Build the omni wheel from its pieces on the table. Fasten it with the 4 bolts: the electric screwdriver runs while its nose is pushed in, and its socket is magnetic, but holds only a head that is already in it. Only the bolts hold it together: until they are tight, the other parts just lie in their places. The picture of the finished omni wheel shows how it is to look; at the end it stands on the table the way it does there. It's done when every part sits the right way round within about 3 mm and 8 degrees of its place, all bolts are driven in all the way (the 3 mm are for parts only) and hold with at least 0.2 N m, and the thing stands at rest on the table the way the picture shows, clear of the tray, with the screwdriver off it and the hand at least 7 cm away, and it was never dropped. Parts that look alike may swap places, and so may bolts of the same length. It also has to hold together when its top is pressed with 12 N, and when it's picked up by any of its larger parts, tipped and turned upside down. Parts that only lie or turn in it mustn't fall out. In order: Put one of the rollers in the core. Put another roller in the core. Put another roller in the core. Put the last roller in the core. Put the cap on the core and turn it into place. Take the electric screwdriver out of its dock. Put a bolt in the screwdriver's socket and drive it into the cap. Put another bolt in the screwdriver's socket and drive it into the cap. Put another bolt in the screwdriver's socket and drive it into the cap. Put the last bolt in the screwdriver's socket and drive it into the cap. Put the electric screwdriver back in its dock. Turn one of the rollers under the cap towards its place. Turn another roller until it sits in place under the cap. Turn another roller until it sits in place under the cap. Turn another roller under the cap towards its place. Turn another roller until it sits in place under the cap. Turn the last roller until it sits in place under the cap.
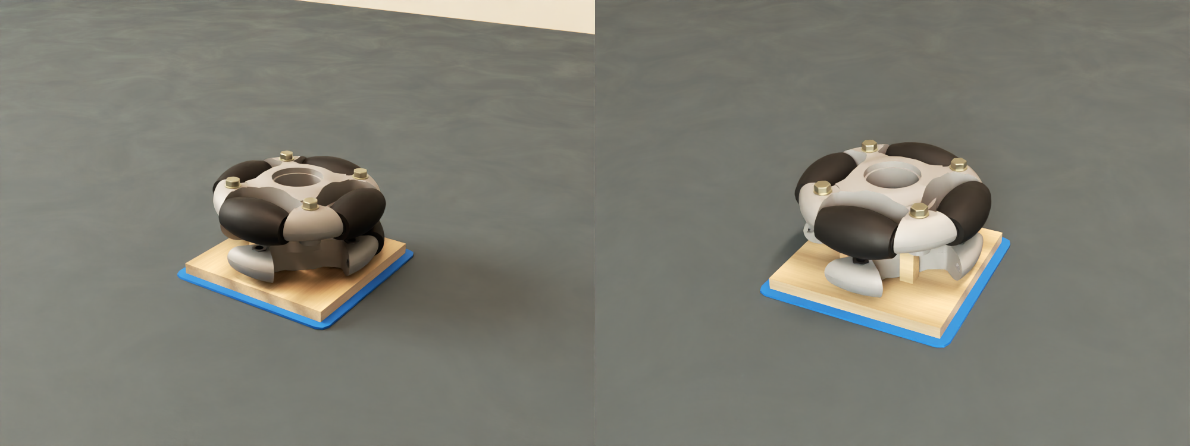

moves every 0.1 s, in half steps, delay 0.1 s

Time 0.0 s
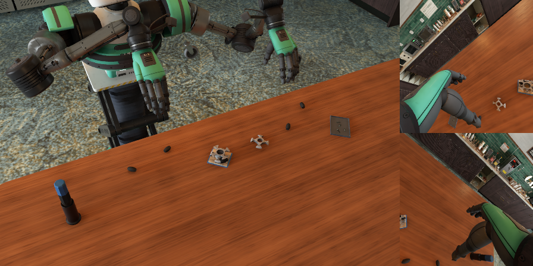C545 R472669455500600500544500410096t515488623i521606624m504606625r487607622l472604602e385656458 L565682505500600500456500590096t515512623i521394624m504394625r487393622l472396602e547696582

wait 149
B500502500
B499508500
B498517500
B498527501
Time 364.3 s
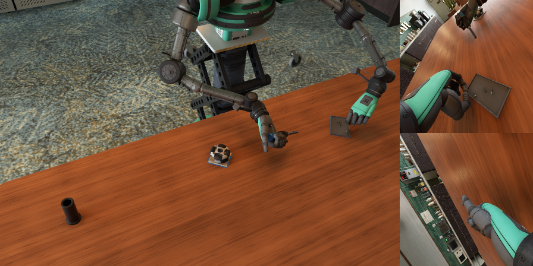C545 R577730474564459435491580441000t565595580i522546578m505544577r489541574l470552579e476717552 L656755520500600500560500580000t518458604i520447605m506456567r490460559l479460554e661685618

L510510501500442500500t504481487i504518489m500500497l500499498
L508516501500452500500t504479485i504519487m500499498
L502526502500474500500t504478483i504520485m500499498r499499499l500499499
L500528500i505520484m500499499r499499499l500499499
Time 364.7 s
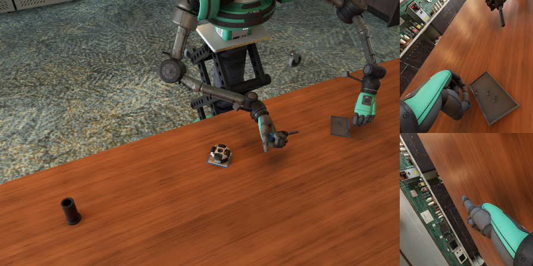C545 R577730474564459435491580441000t565595580i522546578m505544577r489541574l470552579e476717552 L658757520500600500526500597000t517458605i519448607m506456563r490459557l479459552e662683622

L498528500t505477483
L500522502r500499499
Lt505477482i505521484r500499499
Li505521483
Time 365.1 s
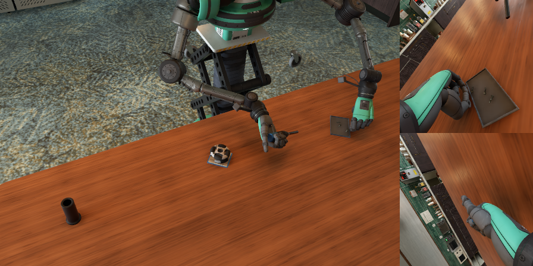C545 R577730474564459435491580441000t565595580i522546578m505544577r489541574l470552579e476717552 L658763520500600500525500597000t517457606i519448607m506455563r490458556l478458551e661685621

Li505522483
L500500500t505477481
hold
Lt505476481i505522482
L500500500
L500502500
L498504500t505478483i505521484
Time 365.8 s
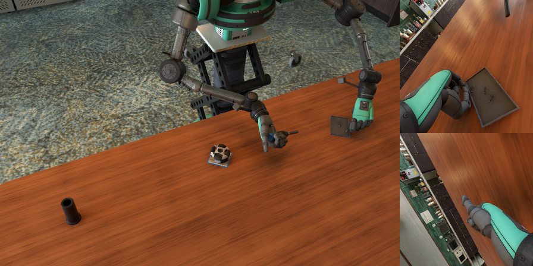C545 R577730474564459435491580441000t565595580i522546578m505544577r489541574l470552579e476717552 L658763520500600500525500597000t517457606i519448608m506455563r490457556l478458551e661685621

L498504500i505520484
L500504500t504479484i504519485m500500501r500500501
Lt504480485i504518486l500500501
L500502502i504519485
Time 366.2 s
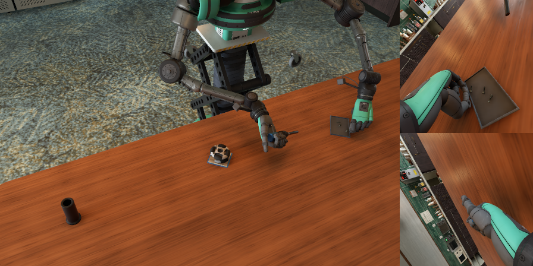C545 R577730474564459435491580441000t565595580i522546578m505544577r489541574l470552579e476717552 L658764520500600500525500597000t517457607i519448608m506455563r490457556l478458551e661686621

L500504502
hold
L500498500t504479484i504519485
hold
hold
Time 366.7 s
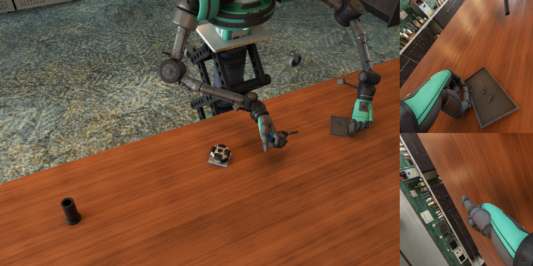C545 R577730474564459435491580441000t565595580i522546578m505544577r489541574l470552579e476717552 L658764520500600500525500597000t517457607i519448608m506455564r490457557l478458552e661686621

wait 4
L498500502
L494498503
L489498506
L487498506
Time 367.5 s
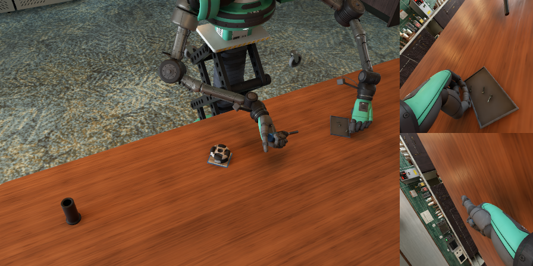C545 R577730474564459435491580441000t565595580i522546578m505544577r489541574l470552579e476717552 L657764520500600500525500597000t517457607i519448608m506455564r490457557l478458552e661686621

L485498506
L484498504
L484500504
L484500504
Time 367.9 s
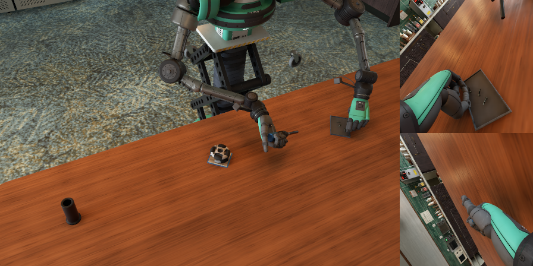C545 R577730474564459435491580441000t565595580i522546578m505544577r489541574l470552579e476717552 L654764521500600500525500597000t517457607i519448608m506455564r490457557l478458552e661686622

L486494504t504481486i504518487m500500501r500500501l501501501
L490486503t502489492i502510493m500501504r500500503l501502502
L496470501t501500498i500500498m500502507r500501504l501502505
L500452498t500508500i499492500m500501509r500502507l500501504
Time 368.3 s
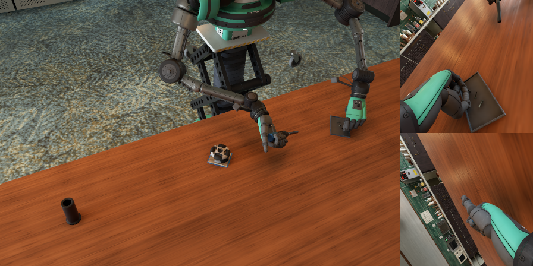C545 R577730474564459435491580441000t565595580i522546578m505544577r489541574l470552579e476717552 L651762522500600500525500597000t517457606i519448608m506456566r490458559l479460553e662684624

L502442498t500505500i499495500l500501503
L502448500t500509501i499492501r500501504l500500502
L504462501r500500502l500500502
L502482502m500500501
